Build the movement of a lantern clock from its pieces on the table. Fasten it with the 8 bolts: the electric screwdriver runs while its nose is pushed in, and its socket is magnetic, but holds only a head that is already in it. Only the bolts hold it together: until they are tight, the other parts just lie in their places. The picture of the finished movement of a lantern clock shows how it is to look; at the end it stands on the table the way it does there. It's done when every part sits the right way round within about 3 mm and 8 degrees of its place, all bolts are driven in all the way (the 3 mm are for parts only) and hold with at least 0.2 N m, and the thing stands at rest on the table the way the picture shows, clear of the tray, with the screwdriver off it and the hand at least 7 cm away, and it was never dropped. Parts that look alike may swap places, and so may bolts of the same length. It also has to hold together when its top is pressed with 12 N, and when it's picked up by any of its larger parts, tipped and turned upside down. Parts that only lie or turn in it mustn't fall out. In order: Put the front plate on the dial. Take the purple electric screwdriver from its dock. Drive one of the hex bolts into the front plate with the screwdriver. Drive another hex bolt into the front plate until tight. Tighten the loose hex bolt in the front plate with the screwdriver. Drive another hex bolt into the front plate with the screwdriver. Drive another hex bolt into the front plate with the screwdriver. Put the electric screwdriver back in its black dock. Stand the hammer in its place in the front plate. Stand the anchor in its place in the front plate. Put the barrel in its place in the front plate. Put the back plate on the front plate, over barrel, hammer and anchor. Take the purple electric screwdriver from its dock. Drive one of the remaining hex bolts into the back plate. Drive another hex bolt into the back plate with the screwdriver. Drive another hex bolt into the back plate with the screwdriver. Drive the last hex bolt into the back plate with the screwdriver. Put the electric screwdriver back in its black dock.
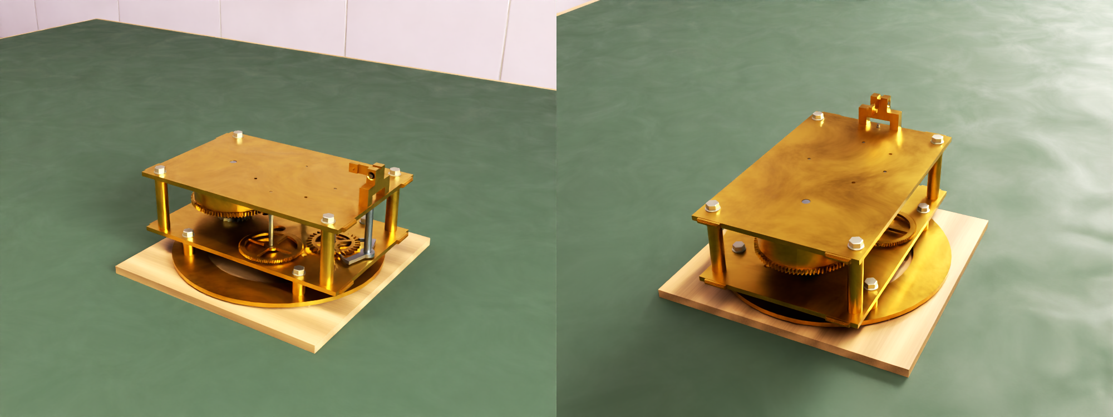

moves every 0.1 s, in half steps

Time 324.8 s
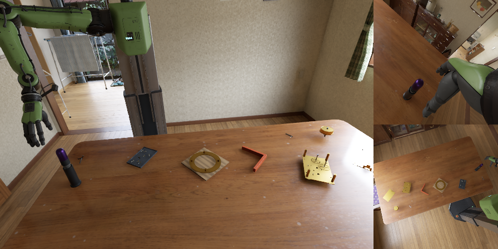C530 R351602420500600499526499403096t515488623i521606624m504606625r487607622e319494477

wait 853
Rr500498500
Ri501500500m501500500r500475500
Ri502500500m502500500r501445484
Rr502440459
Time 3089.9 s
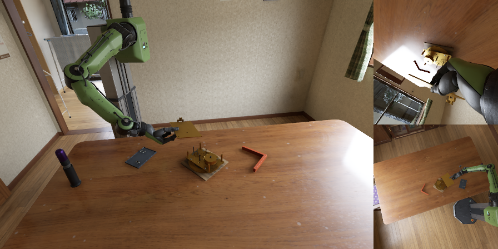C530 R483614435595479522520598508000t515540625i524554626m507556625r490543556e383554454

R495500495t503515495 B516500491
R491506488502502500500 B529500483
R489512482502504500500 B541499476
R485512481 B551499471
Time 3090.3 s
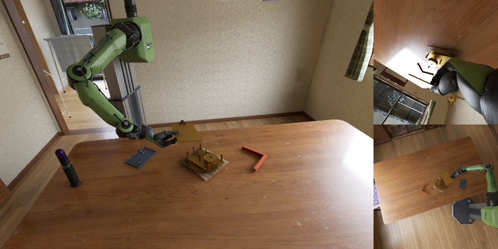C530 R485615427596479516520598507000t516540625i524554626m507556625r490543556e388555453

R483510484 B559498467
R484506487501502498500 B564498464
R487506491 B566498462
R495502495 B565498464
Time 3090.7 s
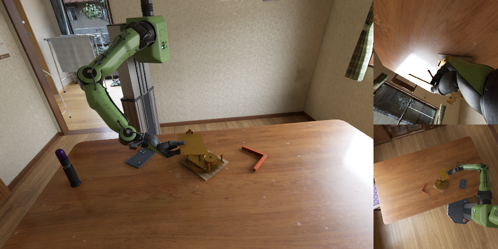C530 R491617410597478505522598505000t516540625i524554626m507556625r490543556e401556449

B563498465
R500496502 B557498468
R508494506 B548499473
R513490509 B538499480
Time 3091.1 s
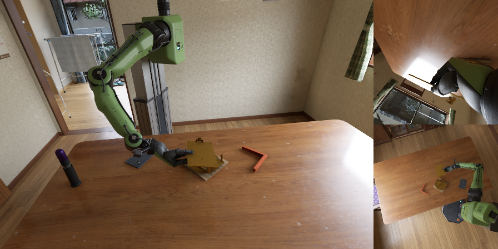C530 R499618396598478496522598503000t515540625i524554626m507556625r490543556e412556444

R518486514500498500500 B526499486
R520486515498498500500i498492497 B513500493
R521484517498496499500
R519484516
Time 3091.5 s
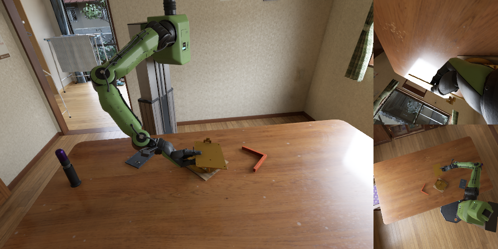C530 R506616394598479495521598502000t515540625i524554626m507556625r490543556e416555441

R513488511
R510494506500498500500
hold
hold
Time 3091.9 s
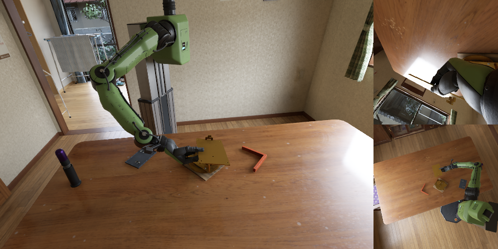C530 R508614396598479496521598502000t516540625i523554626m507556625r490543556e416554440

Rt502515494
hold
R500498502
hold
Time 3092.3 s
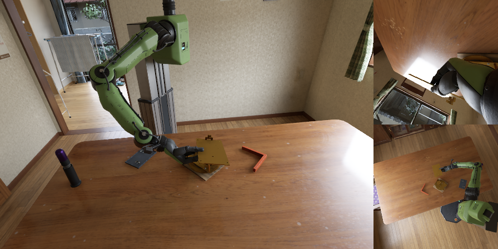C530 R508614396598479496521598502000t515540625i523554626m507556625r490543556e416554440

hold
hold
hold
hold
hold
hold
hold
hold
Rt502514495
hold
hold
hold
hold
Rm499490495
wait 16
Ri499493497
hold
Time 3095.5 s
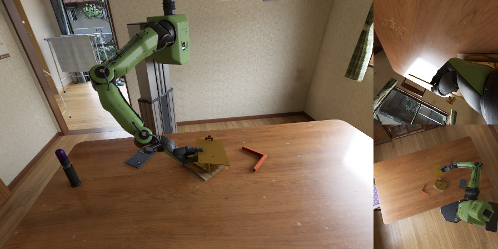C530 R508614396598479496521598502000t515540625i524554626m507556625r490543556e416554440

hold
hold
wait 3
Rm498490495
hold
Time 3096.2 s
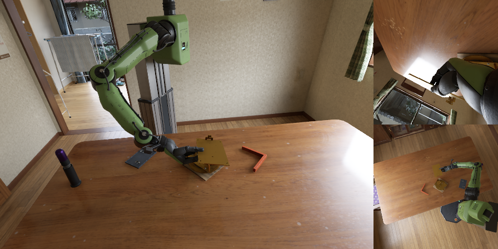C530 R508614396598479496521598502000t515540625i524554626m507556625r490543556e416554440

Rt503514495
hold
hold
hold
hold
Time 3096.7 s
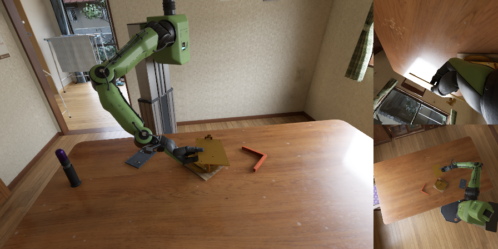C530 R508614396598479496521598502000t516540625i524554626m506556625r490543556e416554440

hold
Rt502514495
hold
hold
hold
hold
hold
hold
hold
Ri498492497
hold
hold
hold
hold
hold
hold
hold
Rm499491496
hold
hold
hold
hold
hold
hold
hold
hold
hold
hold
hold
Rt502514495
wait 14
R500496502
R500494506500496498500
R500490515500490498500
R499488527501484498500
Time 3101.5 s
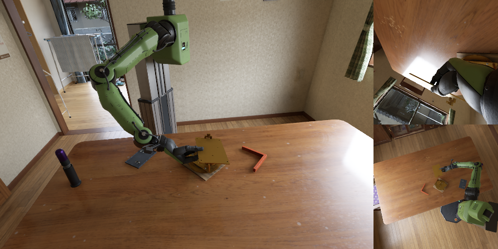C530 R507614397598479500521598503000t515540625i524554626m506556625r490543556e416553440

R499486537503480497500
R498484550503474497500
R498478558501468498500t501514495
R499476562500466498500
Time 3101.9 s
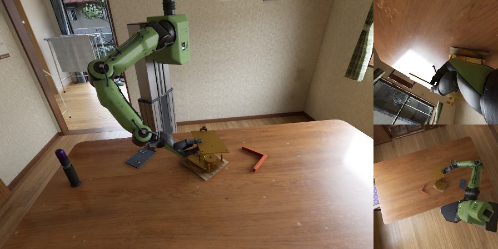C530 R507611407596478517521597508000t515540625i524554626m506556625r490543556e417548437

R501476562500466498500
R502478565501468498500t502514495
R502480565500468500500
R504482565498468500500
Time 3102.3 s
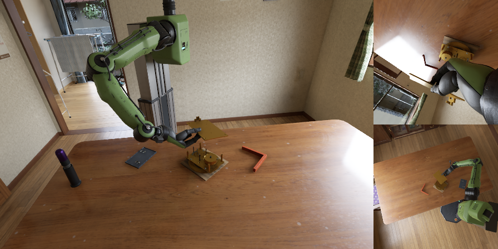C530 R507607421589478539519597513000t515540625i524554626m506556625r490543556e420541433

R507484558497470503500
R507492544491474506500
R507500527488478509500i498491497
R505504513488484509500
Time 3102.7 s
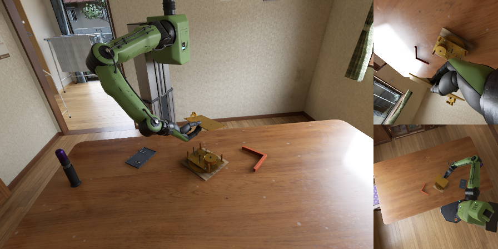C530 R508606431581484556512599510000t515540625i524554626m506556625r490543556e426533428

R505506505490490509500
R502506500493494506500
R500504500497498503500
hold
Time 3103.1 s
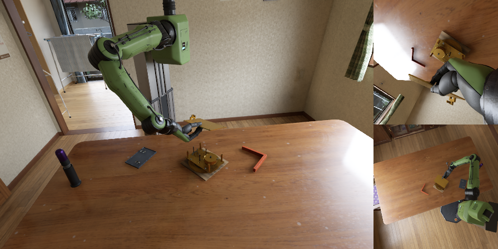C530 R509608432579492561506600505000t515540625i525553626m506556625r490543556e430529426

R500498502500500500500
hold
hold
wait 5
R498500500i497491496
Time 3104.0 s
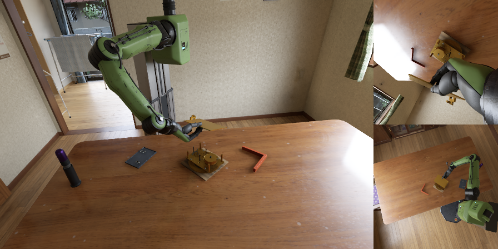C530 R509608432579493561506600504000t515540625i525553626m506556625r490543556e430529426

R498504500
R500508502
R500512502i498492497
R500514502
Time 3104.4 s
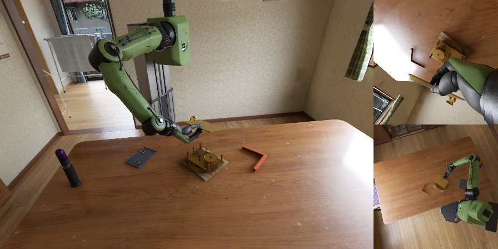C530 R509610432579493561506600504000t515540625i524553626m506556625r490543556e430531426

R500516502e502520500
R500520502e502522500
R500520500e502524500
R500522500e502524500
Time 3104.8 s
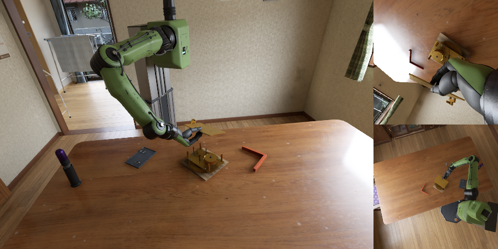C530 R509614432579493561506600504000t515540625i524554626m506556625r490543556e430536426

R500522502i498491496e502524500
R500522502e502524500
R500518502e500522500
R500516502e500520500
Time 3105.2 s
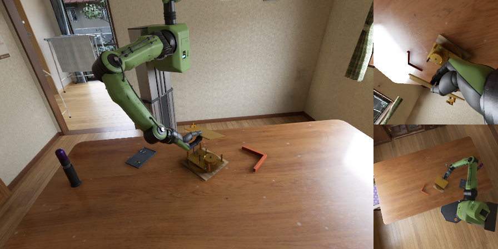C530 R509619432579493561506600504000t515540625i524554625m506556625r490543556e430540426

R500514502
R500512502
R500508500
hold
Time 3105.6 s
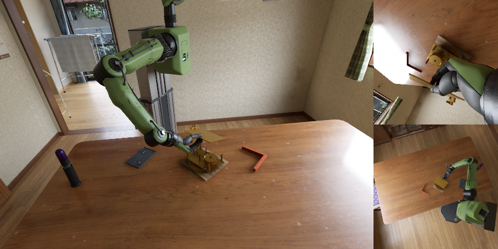C530 R509622432579493561506600504000t515540625i524554625m506556625r490543556e430544426

hold
hold
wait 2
Rt503515495
hold
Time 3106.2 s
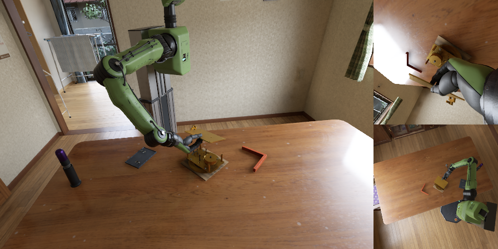C530 R509622432579493561506600504000t515540625i524554625m506556625r490543556e430544426

hold
hold
Ri497491497
hold
R500502502
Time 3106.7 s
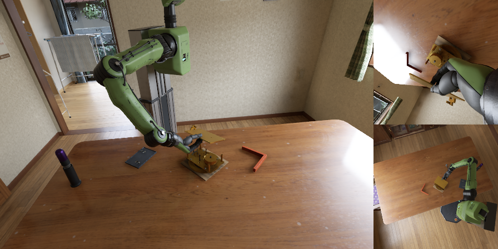C530 R509623432579493561506600504000t515540625i523554626m506556625r490543556e430544426

R500506502
R500510502
R500514502
R500518502
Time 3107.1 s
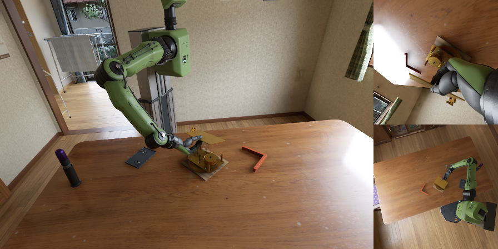C530 R509626432579493561506600504000t515540625i523554626m506556625r490543556e430546426

R499520502e502522500
R500520500e502522500
R500520500e502524500
R500522502t502514495e502524500
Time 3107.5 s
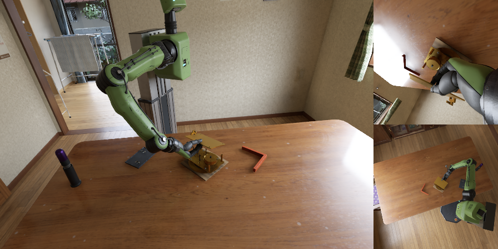C530 R509630432579493561506600504000t515540625i523554626m506556625r490543556e430551426

R500522502e500524500
R500520502e500524500
R500518502
R500516502
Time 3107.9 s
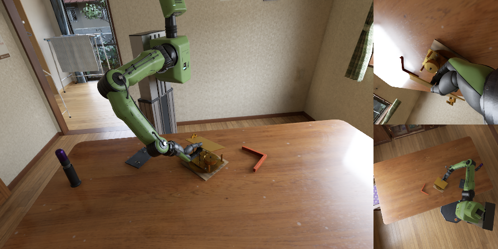C530 R509635432579493561506600504000t515540625i523554626m506556625r490543556e430556426

R500512502
R500508500
R498504500
hold
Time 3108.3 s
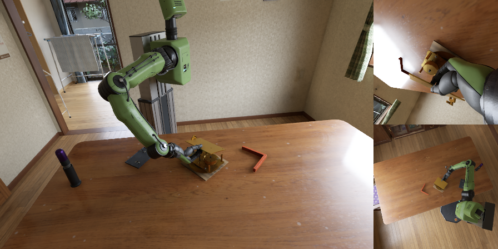C530 R509637432579493561506600504000t515540625i523554626m506556625r490543556e430558426

hold
R500498502
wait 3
Rt501514495
hold
hold
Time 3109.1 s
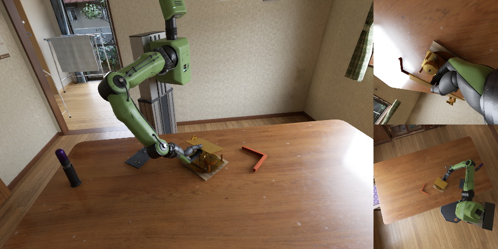C530 R509637432579493561506600504000t515540625i523554626m506556625r490543556e430558426

hold
hold
hold
hold
hold
hold
Rt502514495
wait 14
Ri499492497
Rm500490495
hold
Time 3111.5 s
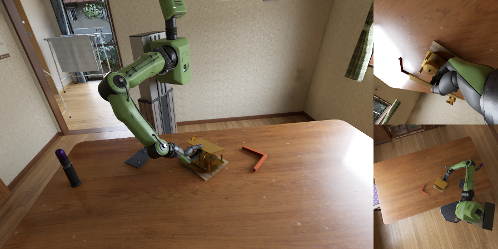C530 R509637432579493561506600504000t515540625i524554626m507556625r490543556e430558426

Ri498491497
hold
hold
hold
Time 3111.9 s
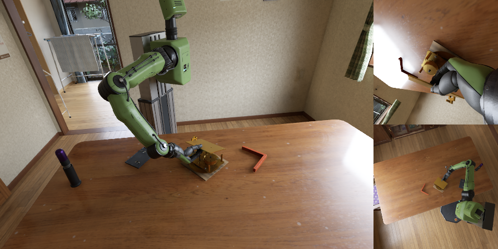C530 R509637432579493561506600504000t515540625i524553626m507556625r490543556e430558426

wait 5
Ri497492496
hold
Rt502515495
hold
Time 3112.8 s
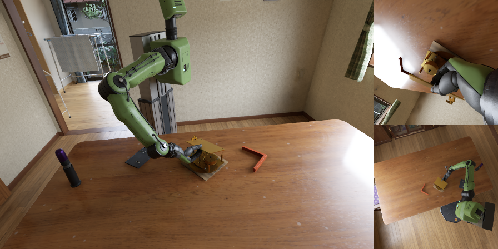C530 R509637432579493561506600504000t515540625i523554625m507556625r490543556e430558426

Ri499492497
hold
hold
hold
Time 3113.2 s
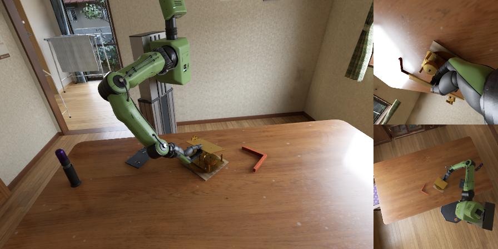C530 R509637432579493561506600504000t515540625i524554625m507556625r490543556e430558426

hold
hold
Rt503514495
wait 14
Rt503515494
hold
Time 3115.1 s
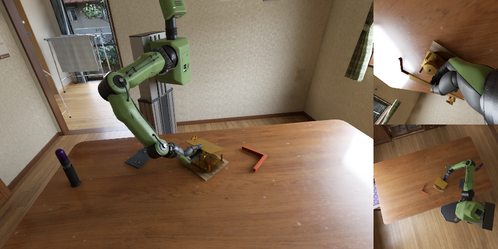C530 R509637432579493561506600504000t515540625i524554626m507556625r490543556e430558426

hold
hold
hold
hold
hold
hold
hold
hold
hold
Rt503515495
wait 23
Ri498493497
hold
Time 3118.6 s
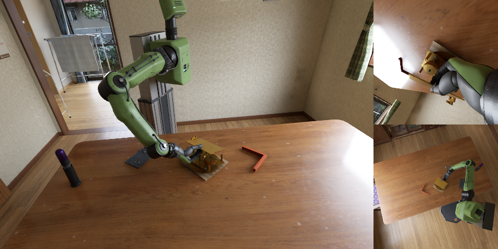C530 R509637432579493561506600504000t516540625i524554625m507556625r490543556e430558426

hold
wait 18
Ri499493498
hold
hold
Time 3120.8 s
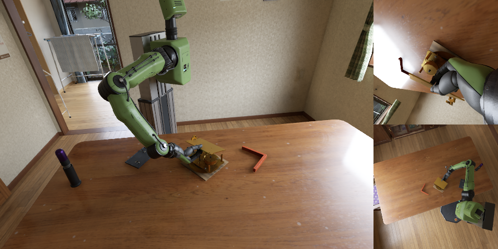C530 R509637432579493561506600504000t516541625i524554626m507556625r490543556e430558426

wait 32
Ri498492497
hold
hold
hold
hold
hold
hold
hold
hold
hold
hold
hold
hold
hold
hold
hold
hold
hold
hold
hold
hold
hold
hold
Rt503515494
hold
hold
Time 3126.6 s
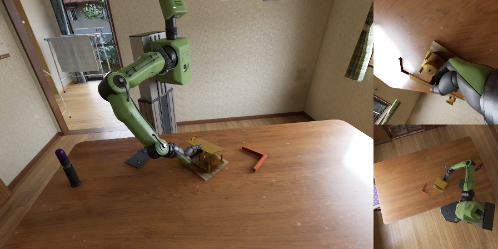C530 R509637432579493561506600504000t516541625i525554626m507556625r490543556e430558426

Ri497492497
hold
hold
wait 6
Ri499492497
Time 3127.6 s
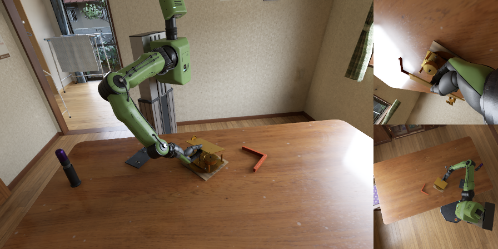C530 R509637432579493561506600504000t516541625i524554626m507556625r490543556e430558426

hold
hold
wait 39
Ri497492497
hold
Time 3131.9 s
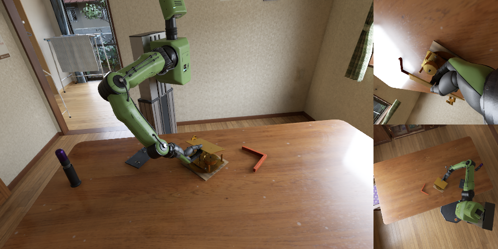C530 R509637432579493561506600504000t516540625i524554626m507556625r490543556e430558426

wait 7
Ri498492497
hold
hold
hold
hold
hold
hold
Ri499493497
hold
hold
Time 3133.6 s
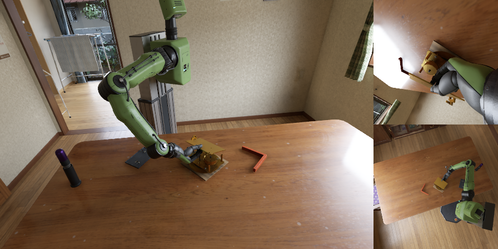C530 R509637432579493561506600504000t516541625i524554625m507556625r490543556e430558426

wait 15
Rt502515495
hold
hold
hold
hold
hold
hold
hold
hold
R500498502502498500500i498493498
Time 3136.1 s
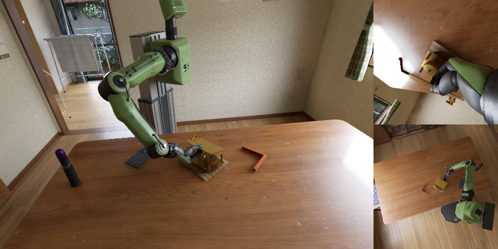C530 R509637432579493561506600504000t516541625i524554626m507556625r490543556e430558426

R500496502
R500494500502496500500
R500490498500494500500
R500488498500494500500m498489495
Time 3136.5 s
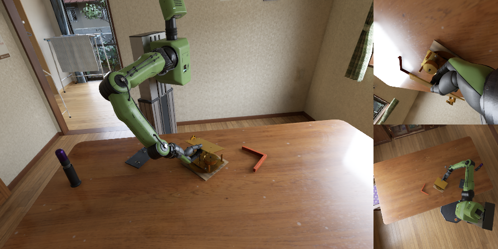C530 R509636431577493564505600505000t516541625i524554626m507556625r490543556e432558425

R500490498
R500494500502498500500
Rm499490495
R500496502
